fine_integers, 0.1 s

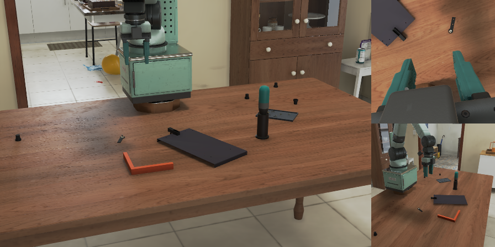R 361 -160 292, 0 0 -100, -14 -99 0, 54. Camera 1975 -529 685, -89 30 -35, 32 95 -1
36104,-15982,29233,31330,-2151,-23,5400

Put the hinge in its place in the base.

34619,-17267,23875,31254,-3057,-18,1863
